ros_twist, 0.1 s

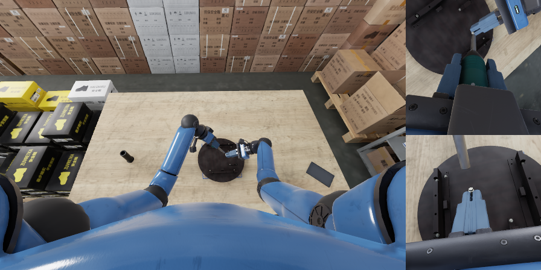R 461 -165 107, 0 79 -62, 100 0 0, 2. L 462 -67 264, -1 -50 -87, -66 -65 38, 36. Base. Camera 97 -2 993, 50 -1 -87, -2 -100 0

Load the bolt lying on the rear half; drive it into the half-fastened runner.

right_twist: {linear: {x: 0.000, y: 0.000, z: 0.000}, angular: {x: 0.00, y: 0.00, z: 0.00}}
right_gripper: {position: 0.000}
left_twist: {linear: {x: -0.003, y: -0.001, z: -0.021}, angular: {x: 0.00, y: -0.09, z: -0.09}}
left_gripper: {position: 0.027}
cmd_vel: {linear: {x: 0.000, y: 0.000}, angular: {z: 0.00}}
